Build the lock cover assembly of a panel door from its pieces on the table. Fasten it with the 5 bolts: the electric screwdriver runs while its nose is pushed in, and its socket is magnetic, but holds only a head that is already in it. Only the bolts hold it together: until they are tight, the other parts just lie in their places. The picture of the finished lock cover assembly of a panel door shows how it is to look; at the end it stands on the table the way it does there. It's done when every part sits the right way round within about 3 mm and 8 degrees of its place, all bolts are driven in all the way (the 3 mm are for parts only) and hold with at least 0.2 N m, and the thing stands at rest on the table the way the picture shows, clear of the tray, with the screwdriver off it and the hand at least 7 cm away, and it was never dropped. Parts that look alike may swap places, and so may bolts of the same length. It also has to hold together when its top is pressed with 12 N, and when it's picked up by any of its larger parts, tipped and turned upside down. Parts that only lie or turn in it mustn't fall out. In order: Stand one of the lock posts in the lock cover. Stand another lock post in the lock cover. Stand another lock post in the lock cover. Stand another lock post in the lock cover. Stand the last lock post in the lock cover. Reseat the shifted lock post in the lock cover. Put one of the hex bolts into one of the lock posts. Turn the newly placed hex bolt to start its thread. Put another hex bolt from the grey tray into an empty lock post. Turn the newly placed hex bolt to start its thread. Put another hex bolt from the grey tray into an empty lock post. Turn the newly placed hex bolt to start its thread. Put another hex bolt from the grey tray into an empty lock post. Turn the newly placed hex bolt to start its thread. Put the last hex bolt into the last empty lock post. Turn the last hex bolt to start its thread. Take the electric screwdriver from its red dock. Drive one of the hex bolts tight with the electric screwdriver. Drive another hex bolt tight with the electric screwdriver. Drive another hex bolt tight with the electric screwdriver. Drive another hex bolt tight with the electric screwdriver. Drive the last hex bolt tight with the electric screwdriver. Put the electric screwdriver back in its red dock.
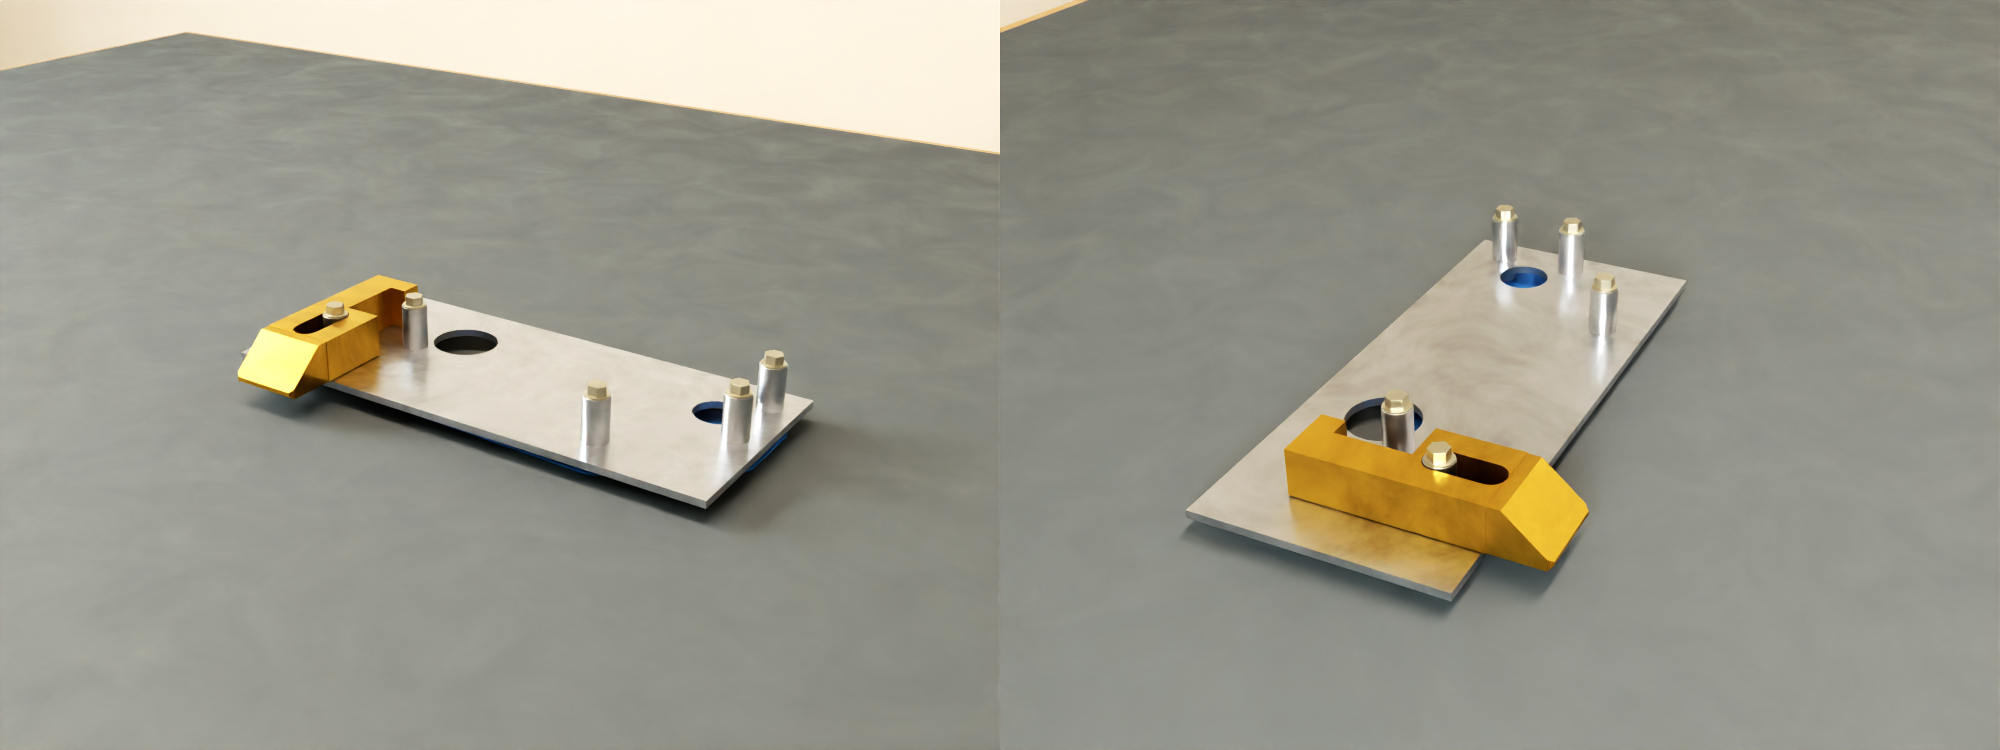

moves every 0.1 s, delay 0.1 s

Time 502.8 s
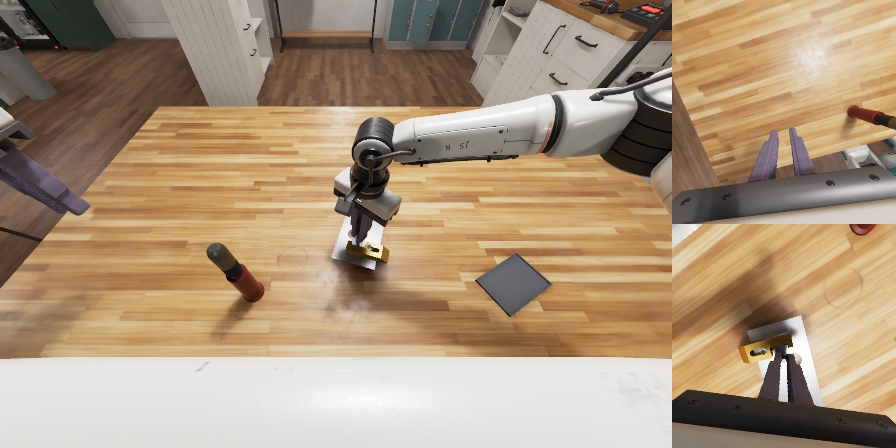C555 R513618325500600501431499573011e582529302 L388573310501600501599499486020e363533246 E500555

R500502499500538500500
R500502500499527500500e499498500
R500500500499515500500 Le500498499
R500498500
hold
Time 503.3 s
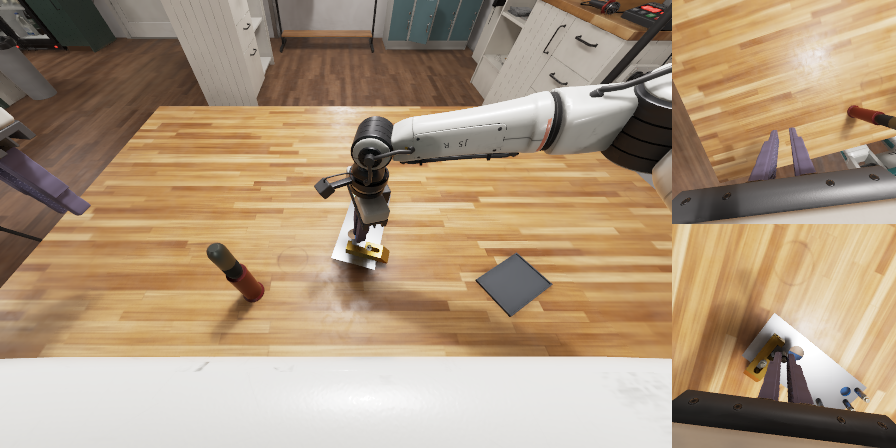C555 R514619325500600500478500597011e581528302 L388573310501600501599499486020e363534246 E500555

R500497500
hold
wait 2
R500497500500500500515
R500497500500500500509
hold
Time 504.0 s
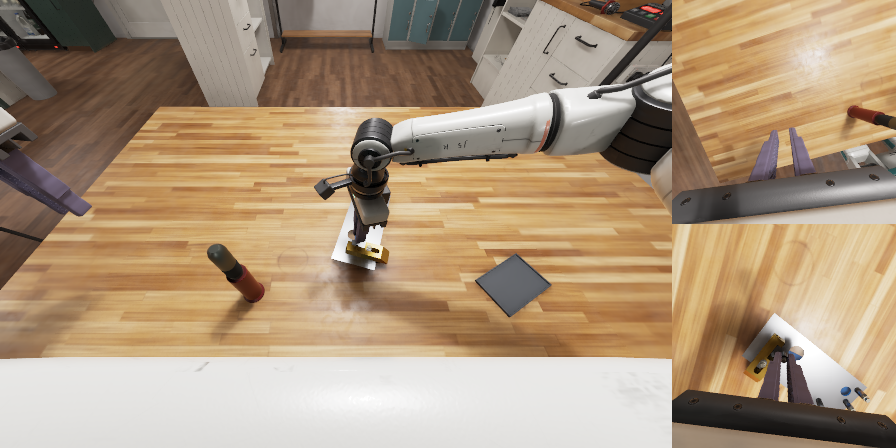C555 R514619325500600500478500597011e581528302 L388573310501600500599499486020e363533245 E500555

hold
hold
hold
hold
hold
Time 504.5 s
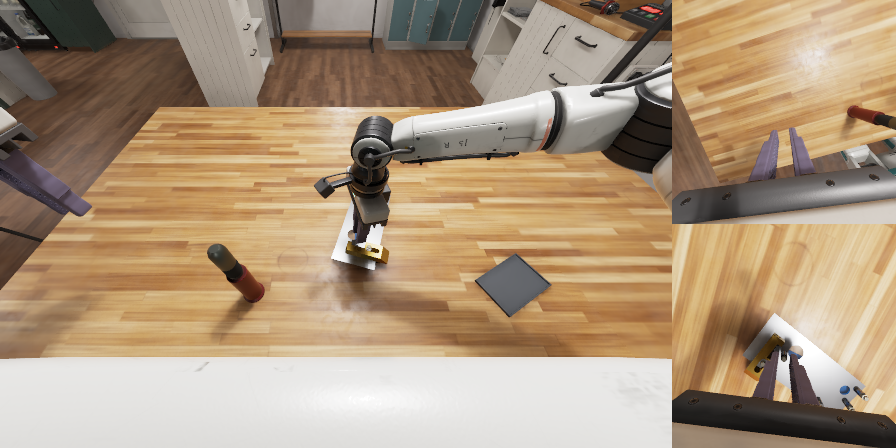C555 R514618325500600500478500597020e581527302 L388574310501600501599499486020e363533246 E500555

hold
hold
hold
hold
hold
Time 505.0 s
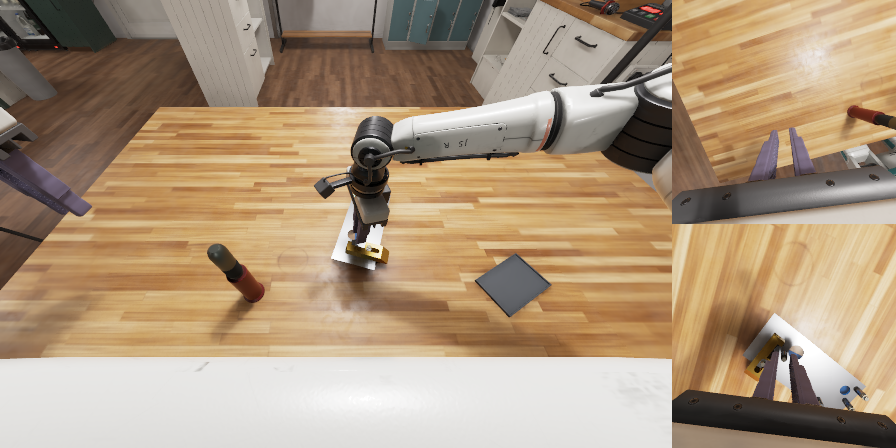C555 R514618325500600500478500597020e581528302 L388574310501600501599499486020e363533246 E500555

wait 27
L500500500500500500528
R500499500 L502500499500501500500
R500496500 L506500498501503500500
R501491500 L511498497502506500500
R501486500 L517497495503510499500
R505479499 L523496494504513499500
R510473498 L527496493504515498500
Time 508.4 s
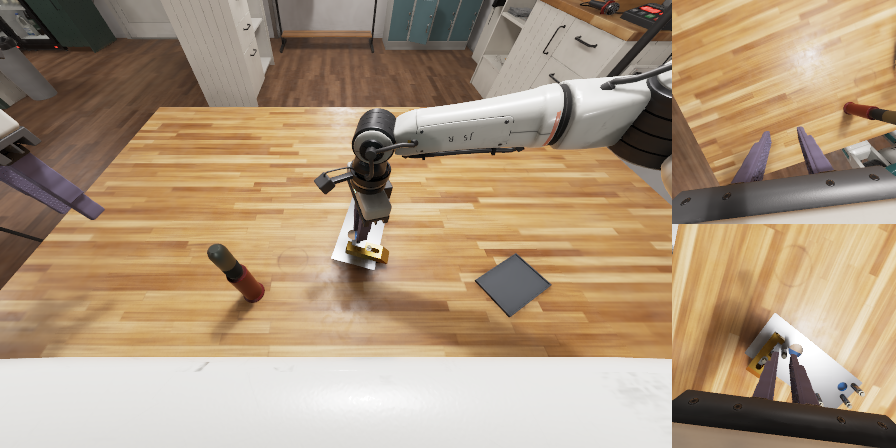C555 R514614325500600501478499597020e582526301 L393573309501600503597499476048e363533244 E500555

R518468497 L529496492504517498500
R525465495 L529496492505517498500
R534468492 L529495492505517497500
R541473489 L530494492504517496500
R545478489499500500500 L531494492504516496500
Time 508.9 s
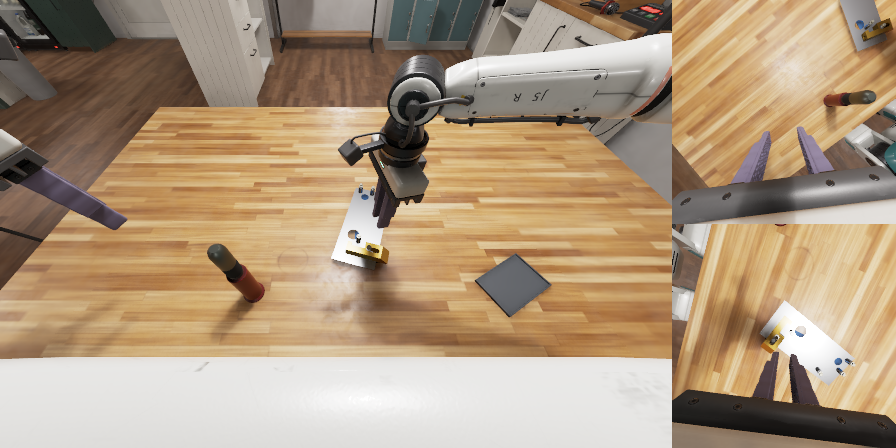C555 R526597323500600501478499597020e595517295 L409571305507599511585500447048e362533243 E500555

R546483490 L532495492504516496500
R545489491 L531495492503517496500
R543495491 L530496492503517496500
R537500492 L529496492503517496500
R527503493 L530496491503517495500
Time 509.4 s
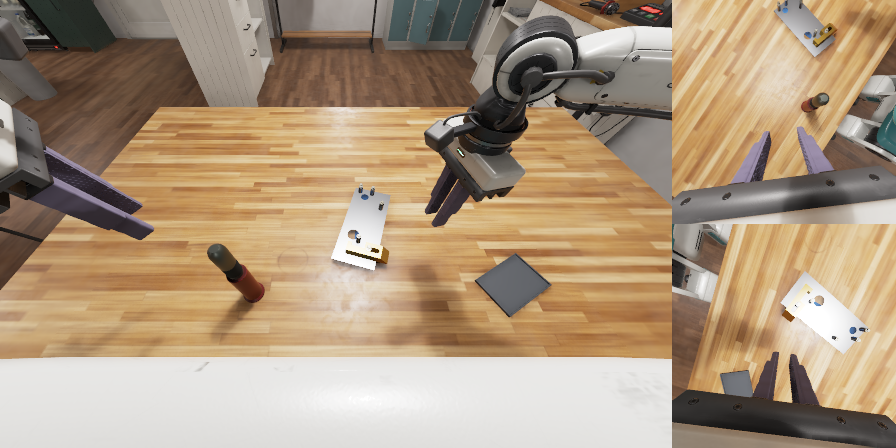C555 R551589317499600501478499597020e616516278 L426568301518597515564500423048e363533246 E500555

R517505496499500499500 L530496491502517495500
R508505498 L529497491502517495500
R503504499 L528499492502516495500e503500510
L528501493502515495500
L524503494501514495500
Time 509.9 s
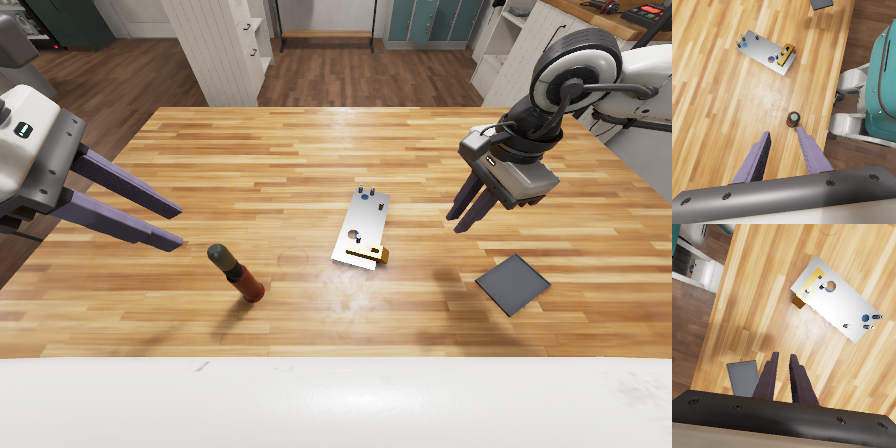C555 R559591315500600500478500597020e621519272 L442566296531595511535500406048e365534252 E500555

L518506496500511496500
L511506498500507497500
L505505498500504499500
hold
L500501500
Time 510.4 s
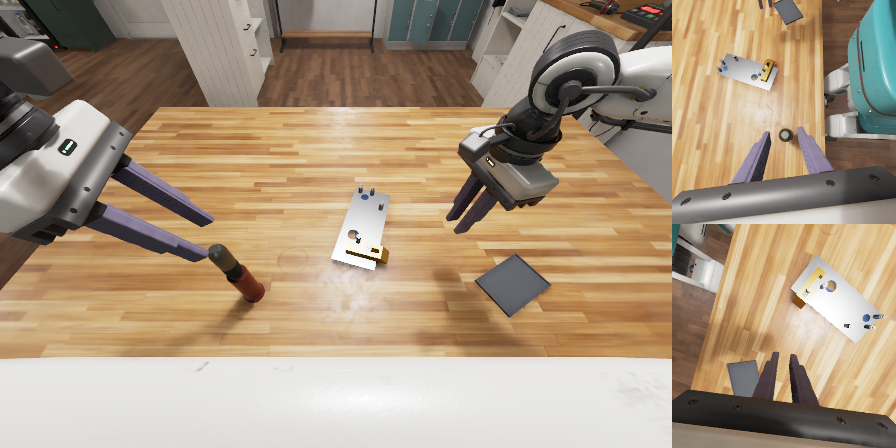C555 R559591315500600500478500597020e621519273 L451569294537593506517499402048e366536256 E500555

hold
L500500500
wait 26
L500503500
L500507500
L500513499
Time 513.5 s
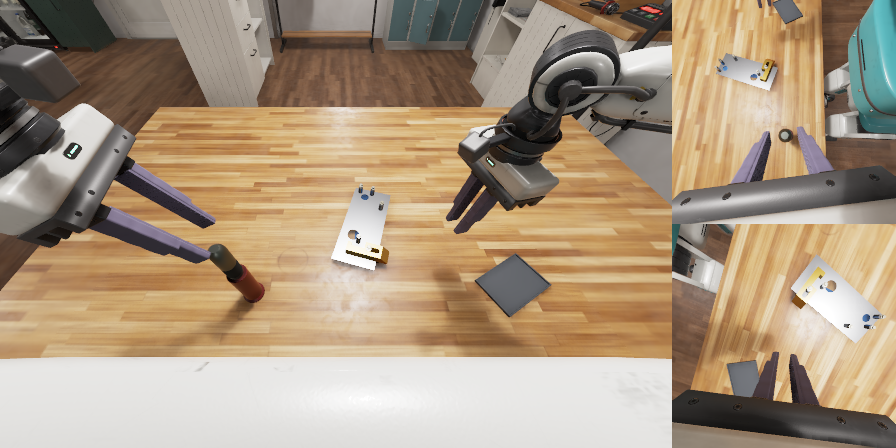C555 R559591315500600500478500597020e621519273 L451570294537593506517499402048e366536256 E500555

L500519500
L499526501
L499530500501500499500
L500528499
L500523500
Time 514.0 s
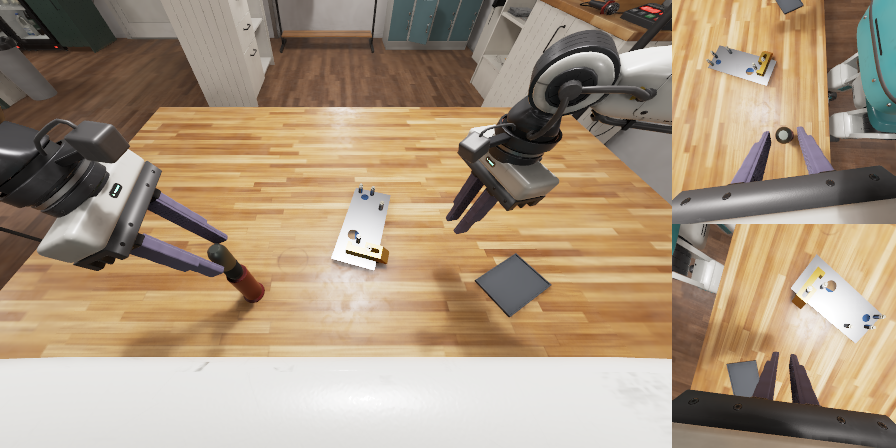C555 R559591315500600500478500597020e621519273 L451583294538592506517499401048e365538251 E500555

L501517500
L500511500
L500506501
L500504500
hold
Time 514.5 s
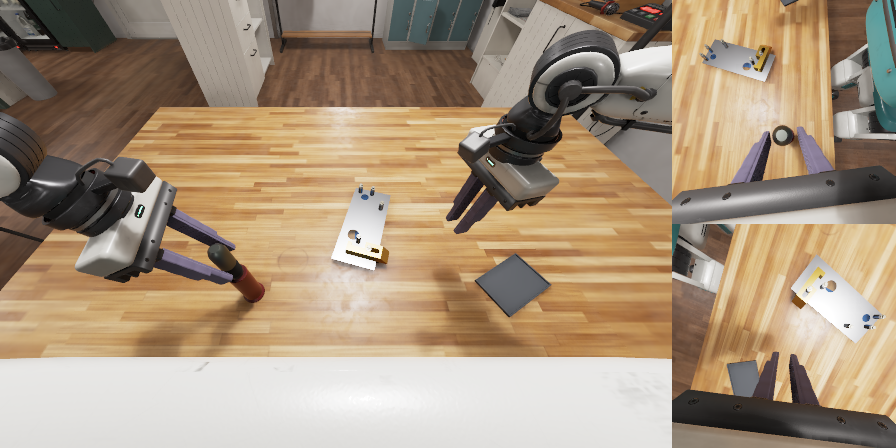C555 R559591315500600500478500597020e621519273 L451590294538592506517500401048e364540248 E500555

hold
L500500501500500501460
L500500501500500501460
L500500500500500500460
hold
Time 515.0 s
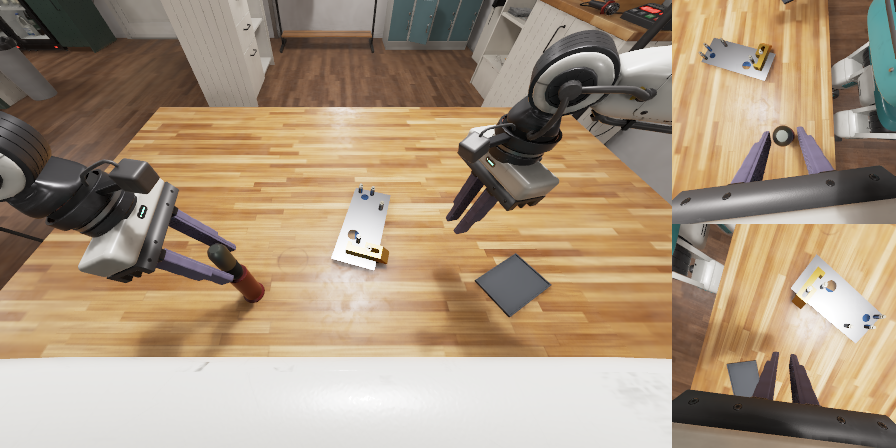C555 R559591315500600500478500597020e621519273 L451591294537593506517500401045e364540249 E500555

L500500500500500500466
hold
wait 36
L500498500
L499494500
L500487500
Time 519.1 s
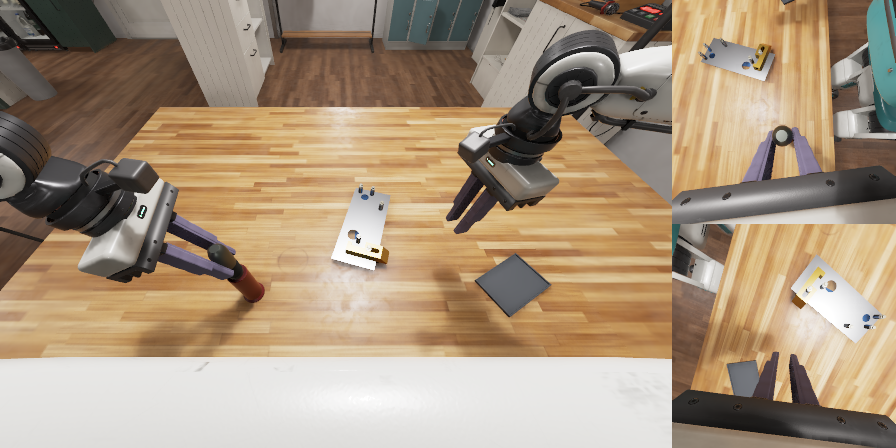C555 R559591315500600500478500597020e621519273 L451590294538592506517500401030e364540249 E500555

L500476500
L500467500
L501458499
L501451500e505489518
L503450503500500499500
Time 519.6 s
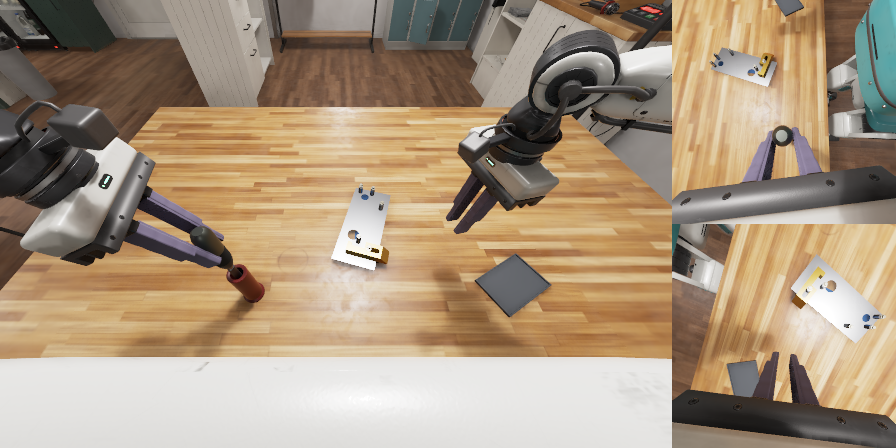C555 R559591315500600500478500597020e621519273 L451575294537593507517500402030e365538253 E500555

L507454508500499499500
L513462516500498499500
L520470524500496499500
L526479531500495499500
L530486536501496499500
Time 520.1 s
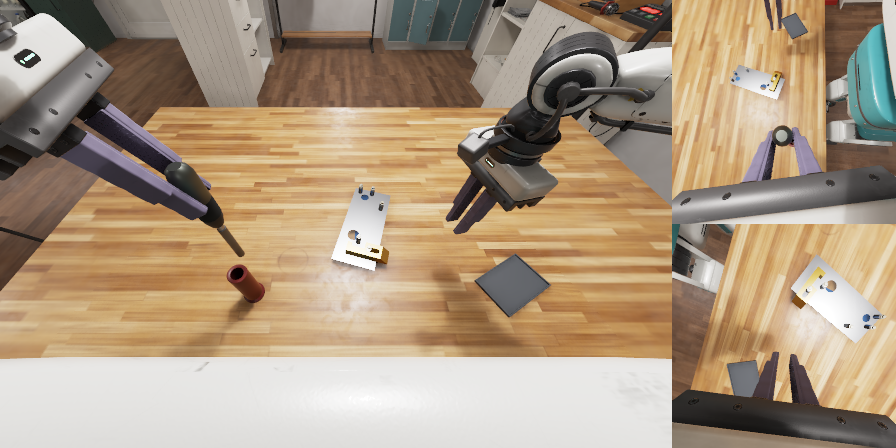C555 R559591315500600500478500597020e621519273 L457553300538592508521499402030e374532271 E500555

L532491539501495498500
L533494540501495498500e529492528
L533497540502495498500
L533500540502495498500
L534503540501495498500
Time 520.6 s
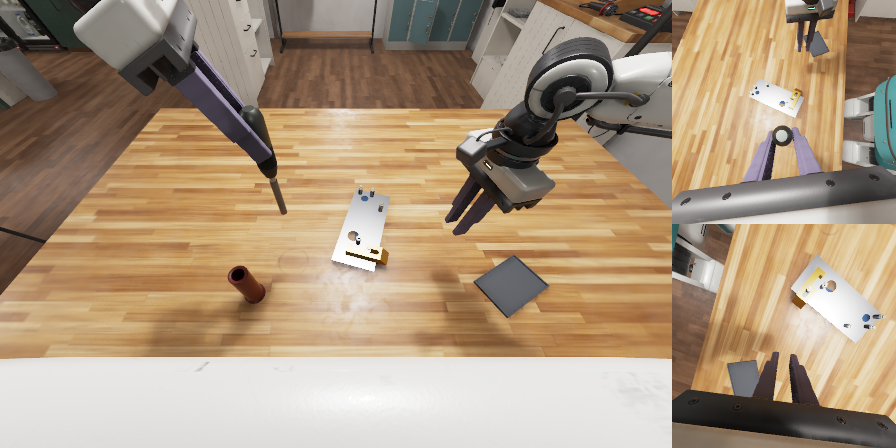C555 R559593315500600500478500597020e621519273 L474549321539591511529499404030e392529289 E500555

L535504540501495498500
L535506540502495499500
L535508540502495499500
L533509539502495498500
L530511538502495498500
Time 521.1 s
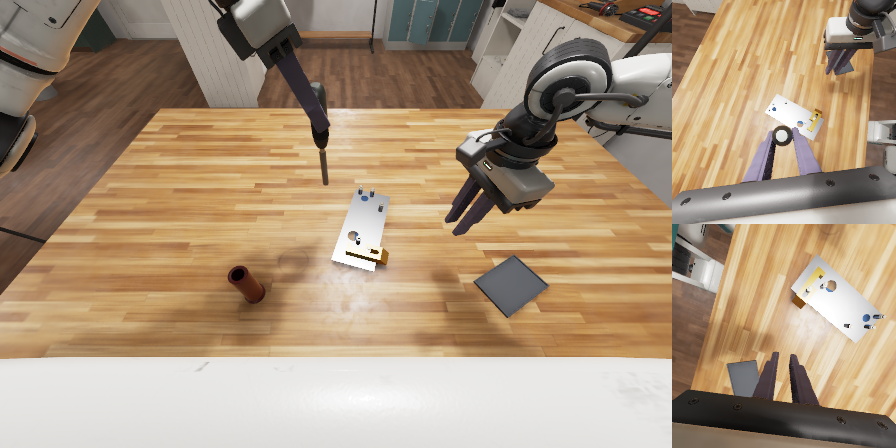C555 R559593315500600500478500597020e621519273 L494552343539591515538499407030e411528300 E500555

L530515538502495498500
L530518537502495498500
L526523532502495499500
L521526527502495499500
L514524519
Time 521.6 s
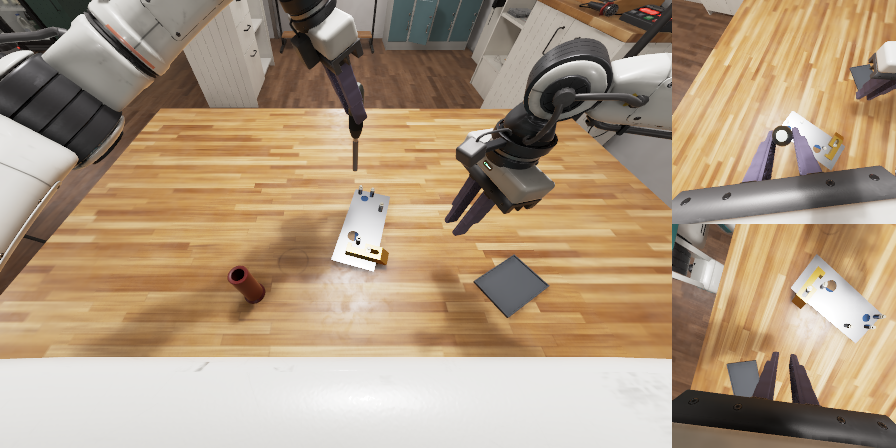C555 R559593315500600500478500597020e621519273 L510562363540590520546499411030e430529305 E500555

L508519512501498499500e507506500
Re500502499 L504512506
L501507502e499503500
hold
hold
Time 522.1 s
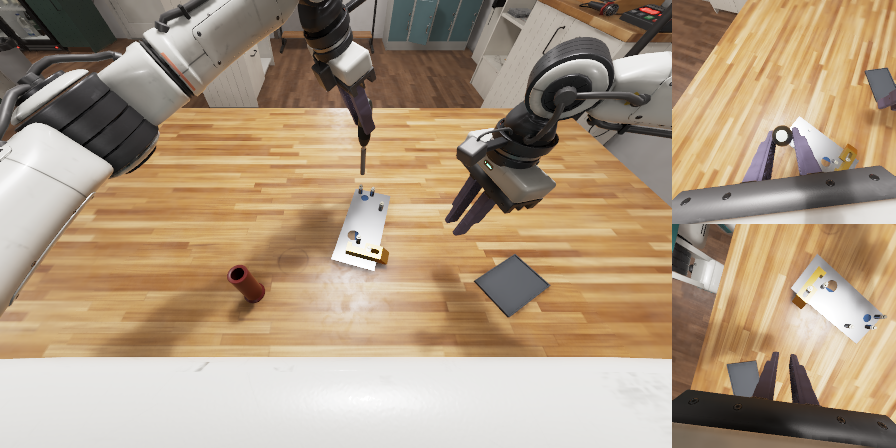C555 R559592315500600500478500597020e621519273 L515571369540589522549500413030e436532305 E500555

hold
hold
hold
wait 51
L500500500
L500502500
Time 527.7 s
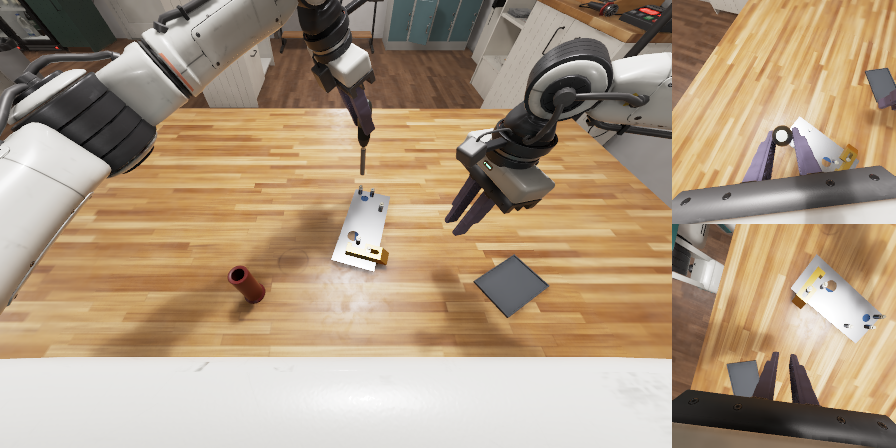C555 R559593315500600500478500597020e621519273 L515571369540589522549500413030e435532305 E500555

L500503500
L499504499500499499500
L499505499
L499505500
L500504500
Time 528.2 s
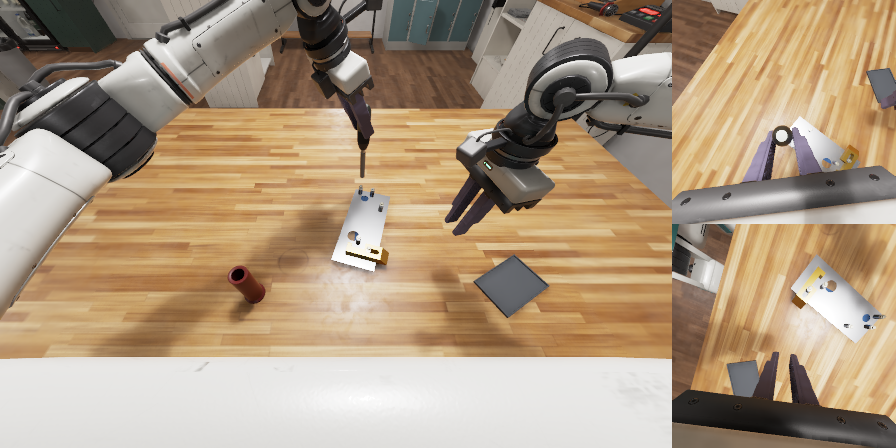C555 R559593315500600500478500597020e621519273 L515574369540589523550499413030e434534305 E500555

L500504500
L499504500
L499505500
L499505499
L500504499
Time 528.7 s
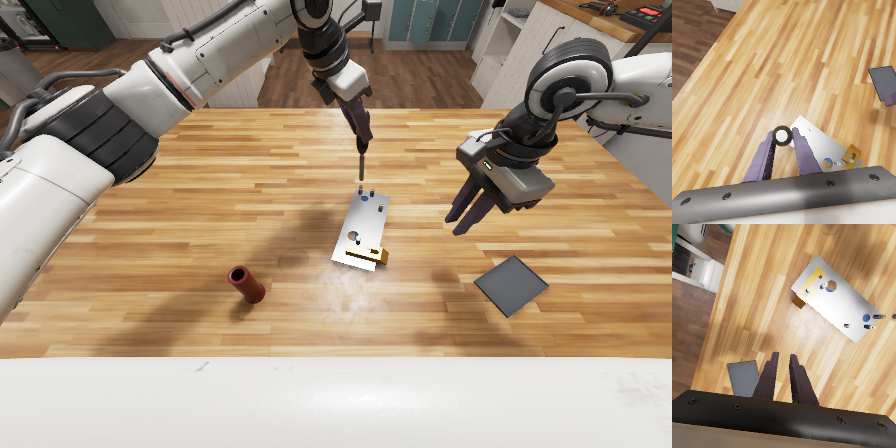C555 R559593315500600500478500597020e621519273 L515577369540589523550499413030e434536305 E500555

L500503500
L500504500
L500505499
L499505499
L499504499
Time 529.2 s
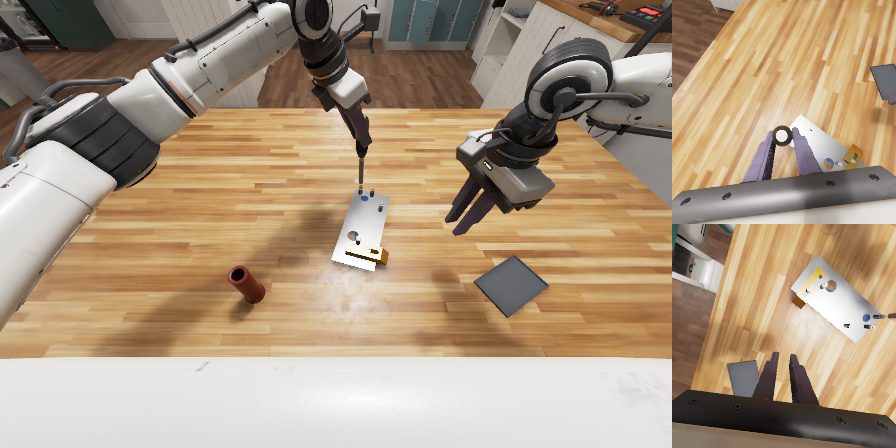C555 R559593315500600500478500597020e621519273 L514579368540589523550499413030e433537305 E500555

L500504500
L500504500
L500504500
L500504499
L500503499
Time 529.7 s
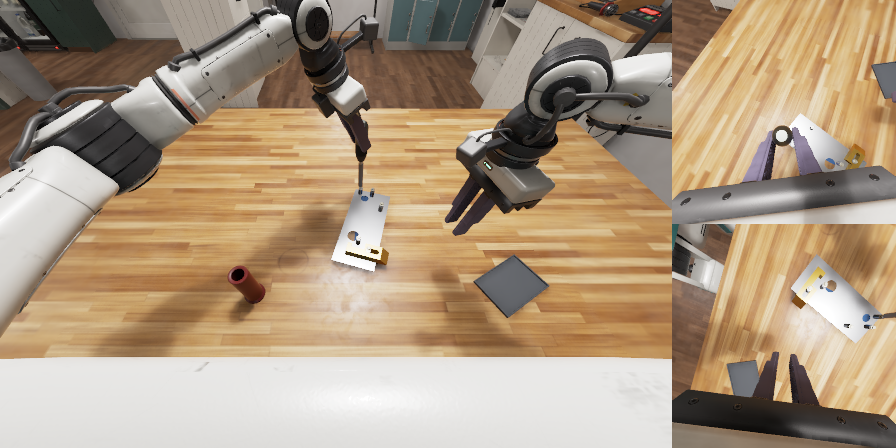C555 R559593315500600500478500597020e621519273 L514582368540589523550499413030e433539305 E500555

L500503500
L499504500
L499506500500500500500
L500507500
hold
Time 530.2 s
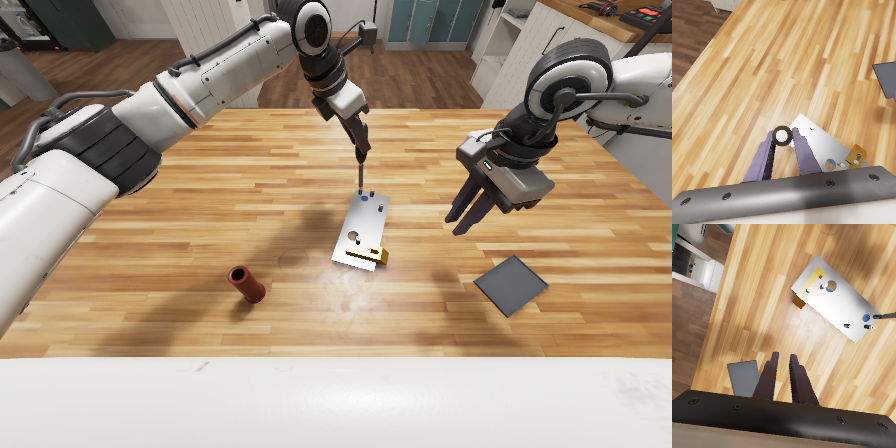C555 R559593315500600500478500597020e621519273 L514583368541588523550500413030e432540305 E500555

L500506501
L501505501499500502500
L503504502498500504500
L504503502498500504500
L504504502499500503500
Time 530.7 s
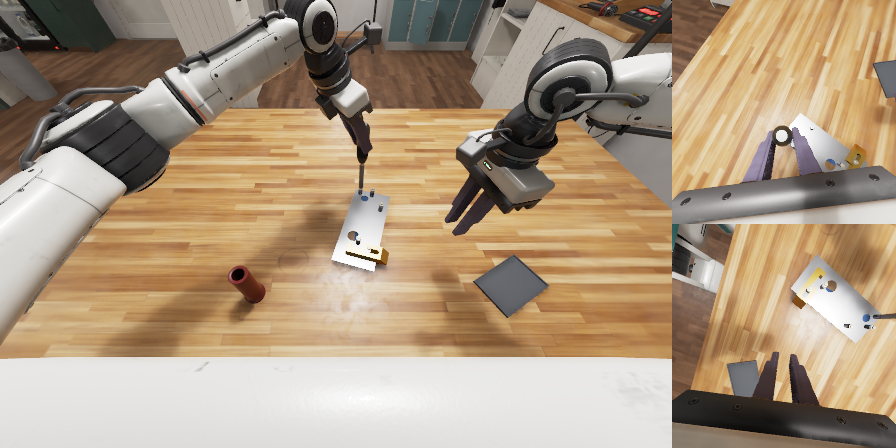C555 R559593315500600500478500597020e621519273 L516584369538590521550499413030e435539305 E500555

L504503502499500503500
L504503502498500503500
L504504502
L502505501499500501500
L501505501
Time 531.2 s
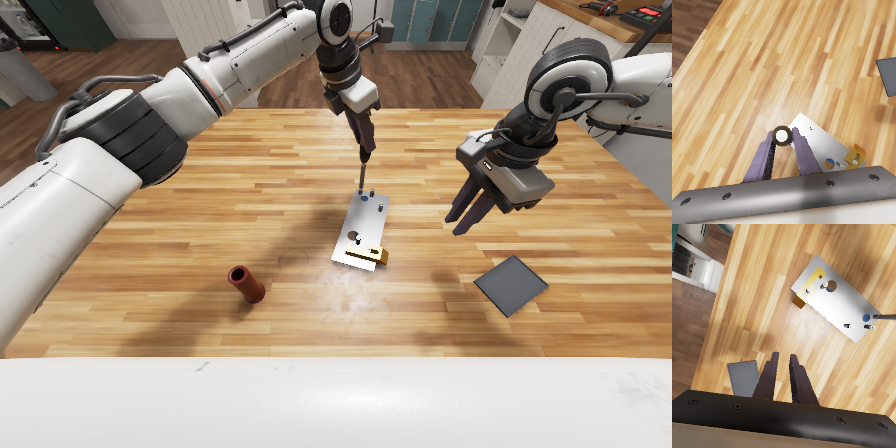C555 R559593315500600500478500597020e621519273 L517584370534592519550500413030e442536305 E500555

hold
hold
hold
hold
L501505500
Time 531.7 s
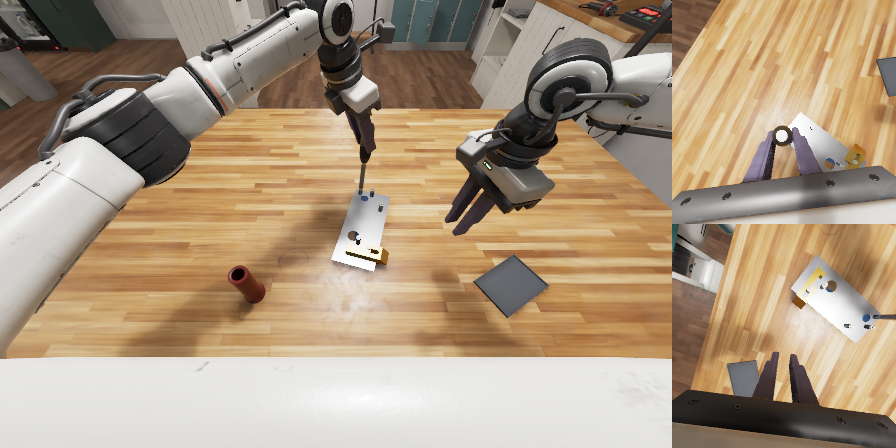C555 R559593315500600500478500597020e621519273 L518584370534592519550500413030e443536305 E500555

hold
hold
L500504500
hold
L500505500500500500500
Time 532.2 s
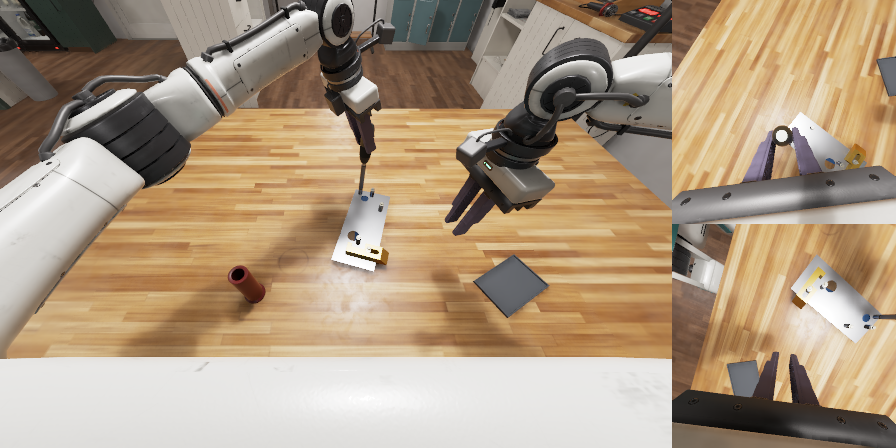C555 R559593315500600500478500597020e621519273 L518584370534592519550500413030e443536305 E500555

hold
hold
hold
hold
L500505501
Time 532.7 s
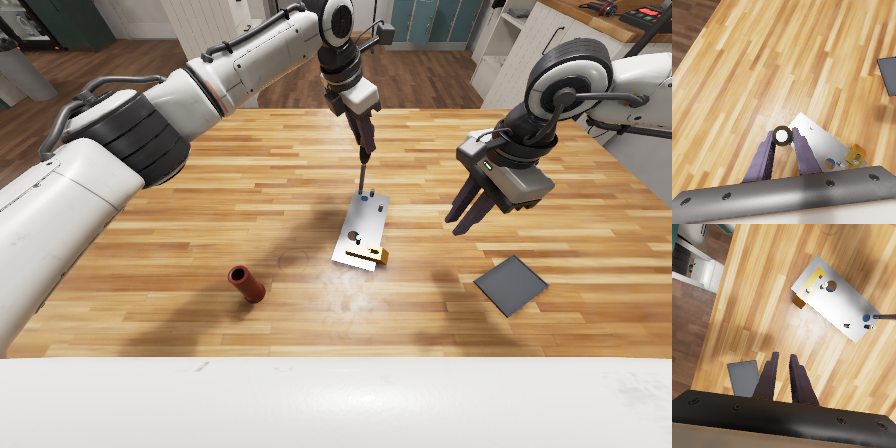C555 R559593315500600500478500597020e621519273 L518585370534592519550500413030e443536305 E500555

hold
L500505500
hold
hold
hold
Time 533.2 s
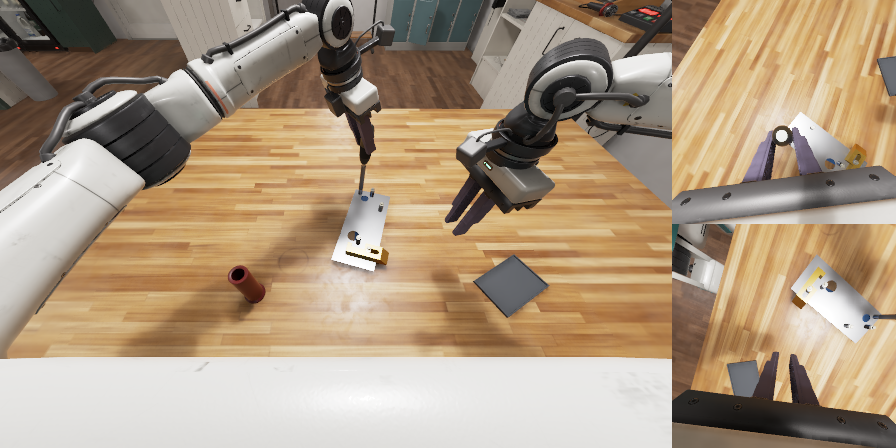C555 R559593315500600500478500597020e621519273 L518585370534592519550500413030e443537305 E500555

L499505500
hold
hold
L500505500
hold
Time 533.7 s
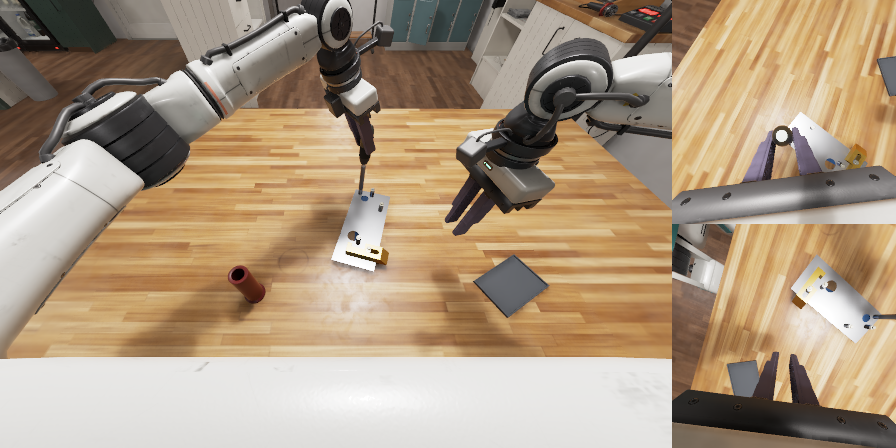C555 R559593315500600500478500597020e621519273 L517585370534592519550500413030e443537305 E500555

hold
L501505501
hold
L500505500
hold
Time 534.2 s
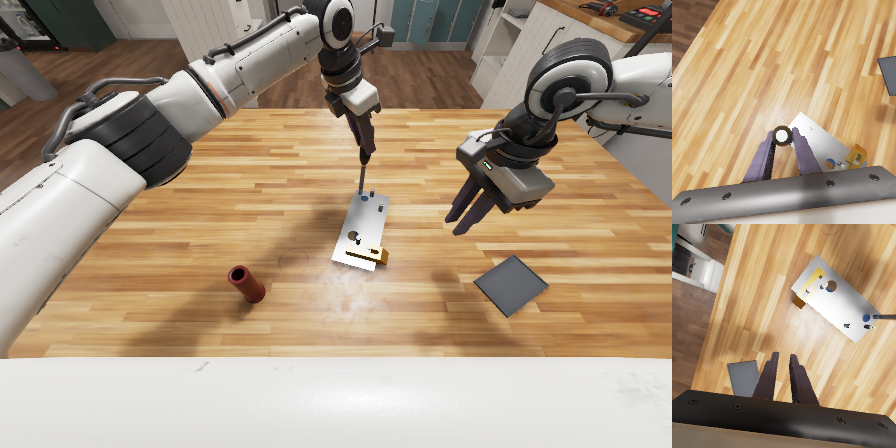C555 R559593315500600500478500597020e621519273 L518585370534592519550500414030e443537305 E500555

hold
hold
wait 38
L500503500
L500501500
L500496499
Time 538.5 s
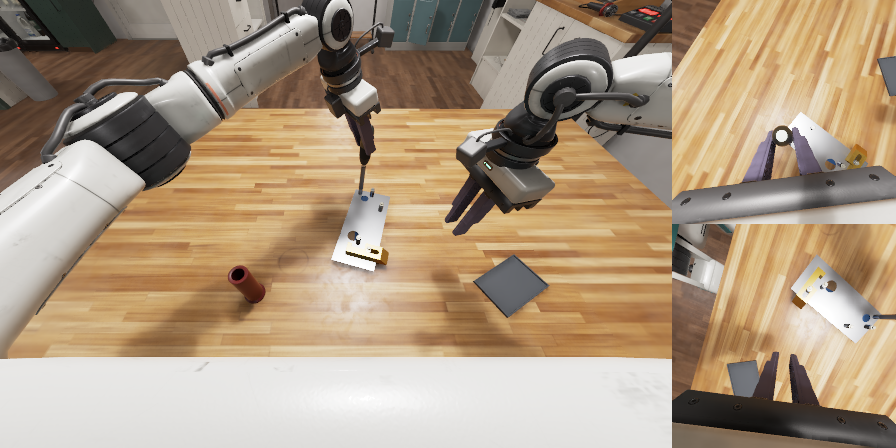C555 R559593315500600500478500597020e621519273 L518585370534592519550500413030e443537305 E500555

L501491499500500500500
L505485496501500498500
L509482493502500496500
L510489493502500496500
L510495493502500496500
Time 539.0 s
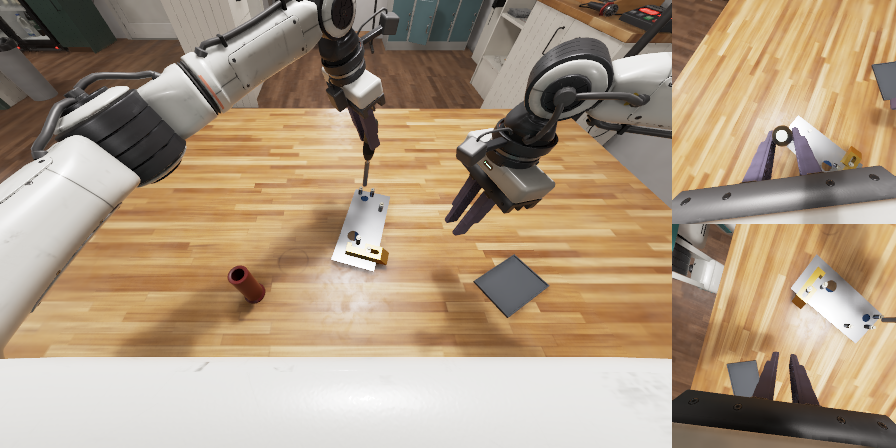C555 R559593315500600500478500597020e621519273 L520580368536591521550500413030e442536305 E500555

L508500494502500497500e493502500
L505502496501500498500
L501503498
hold
hold
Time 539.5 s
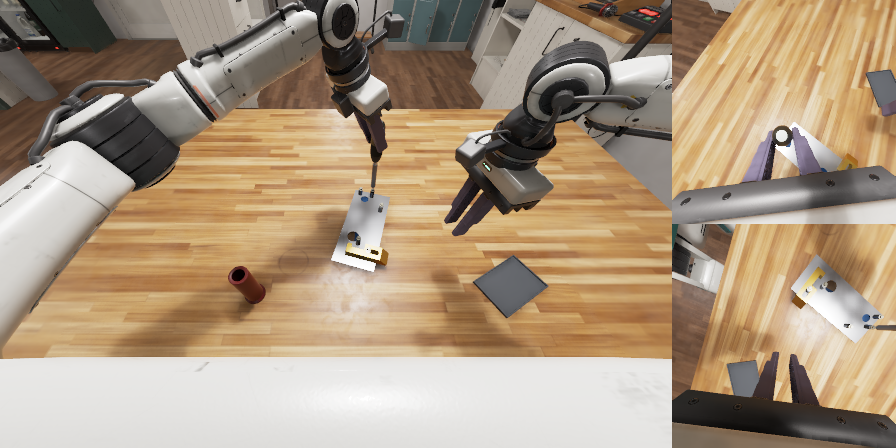C555 R559593315500600500478500597020e621519273 L523581366540589523550500413030e439538305 E500555

hold
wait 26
L500500499
L500502499
L500504500
L500504500
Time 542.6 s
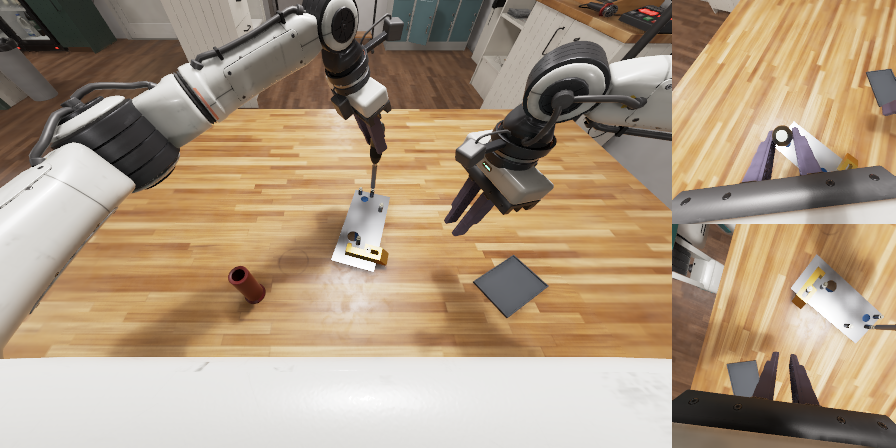C555 R559593315500600500478500597020e621519273 L523581366540589523550500413030e439538305 E500555

L500503499
L500503500
L500504500
L500504500
L499504500
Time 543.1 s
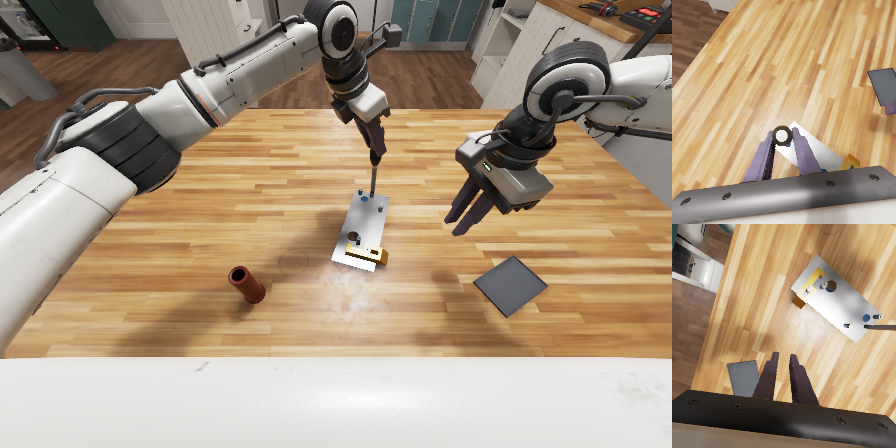C555 R559593315500600500478500597020e621519273 L523583366541588523550500413030e439539305 E500555

L499505501
L500506501
hold
L502505501499500502500
L503505502498500503500
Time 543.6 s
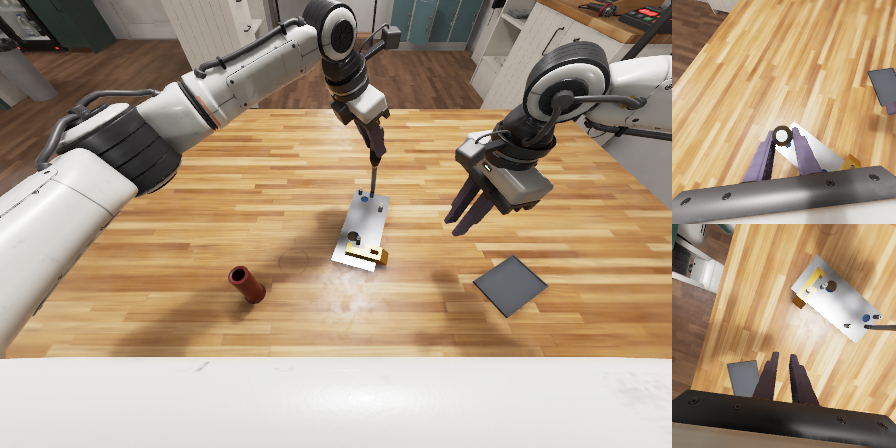C555 R559593315500600500478500597020e621519273 L523584366541588523550500413030e439540305 E500555

L504503502499500503500
L504503502499500503500
L504503502498500503500
L504503502498500503500
L503503501499500502500
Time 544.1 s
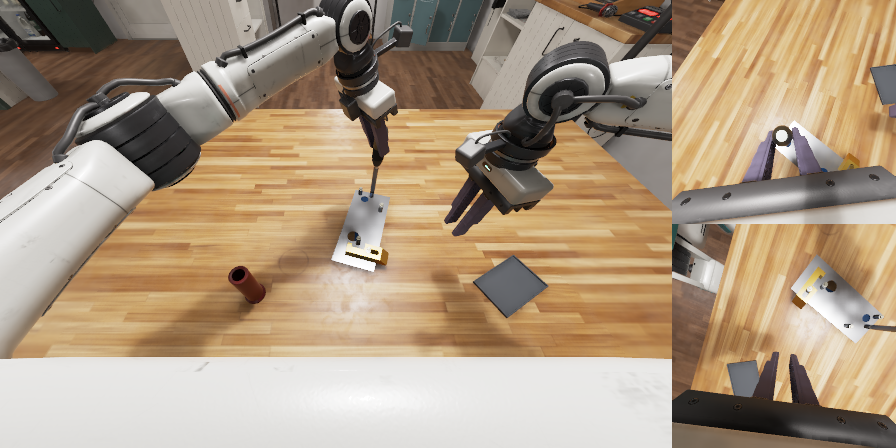C555 R559593315500600500478500597020e621519273 L525584367535591520550500413030e446537305 E500555

L502504501
hold
L501504501
hold
L500504500500500500500
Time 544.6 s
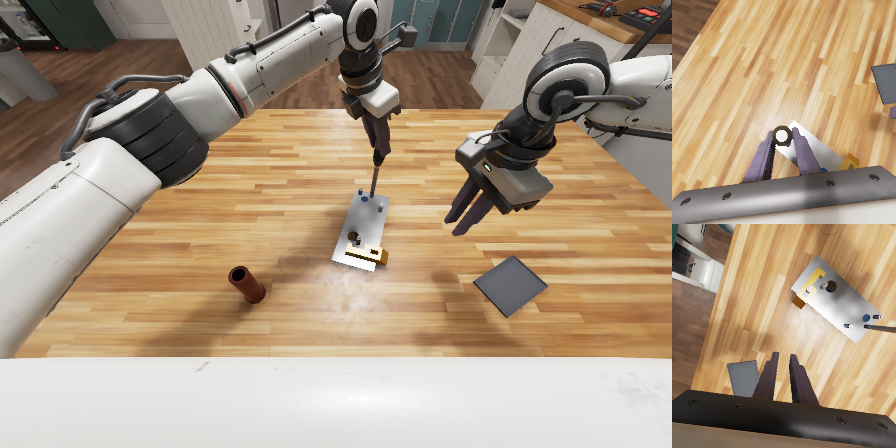C555 R559593315500600500478500597020e621519273 L526585367534592519550500413030e449536305 E500555

hold
hold
L500504501
L501504501
hold
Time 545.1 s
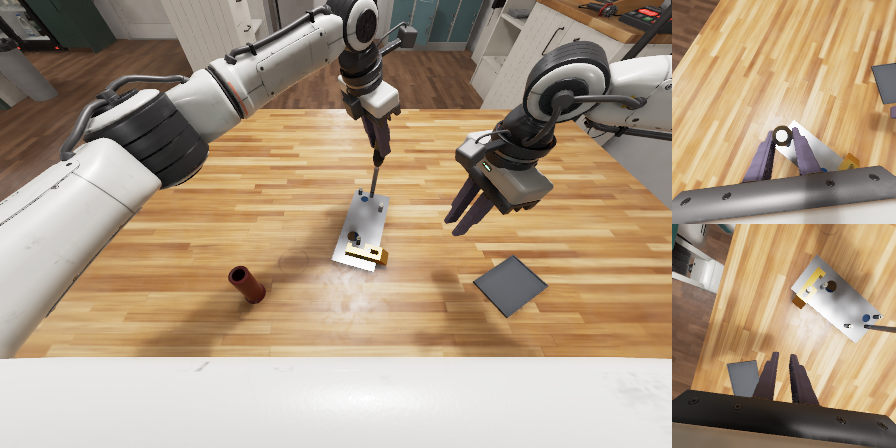C555 R559593315500600500478500597020e621519273 L526585367534592519550500413030e449536305 E500555

L501504500
L500504500
hold
L500504501
L500504501
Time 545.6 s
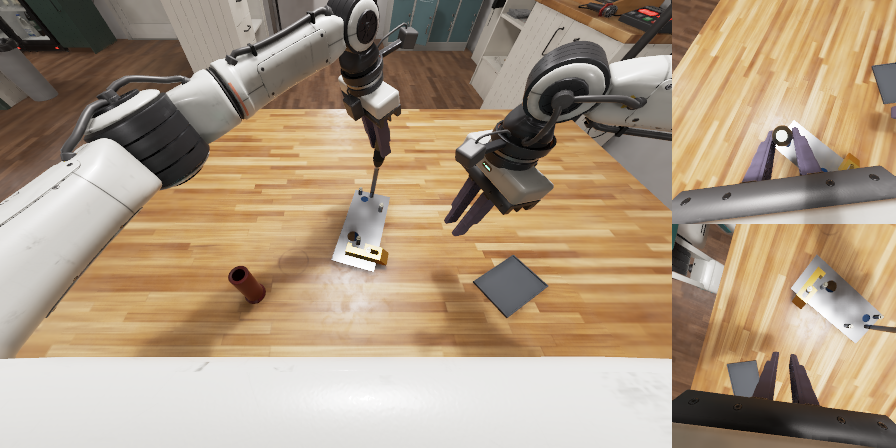C555 R559593315500600500478500597020e621519273 L526585367534592519550500413030e449536305 E500555

hold
L500505501
hold
hold
hold
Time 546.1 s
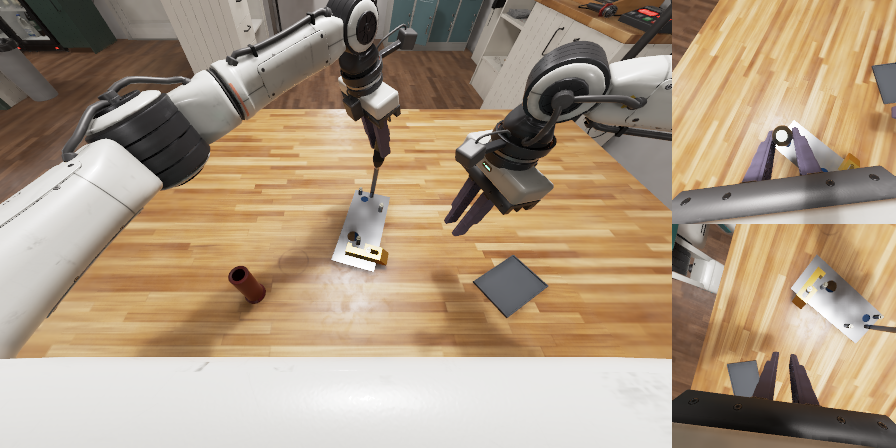C555 R559593315500600500478500597020e621519273 L526585367534592519550500413030e449536305 E500555

hold
hold
hold
L501505500
hold
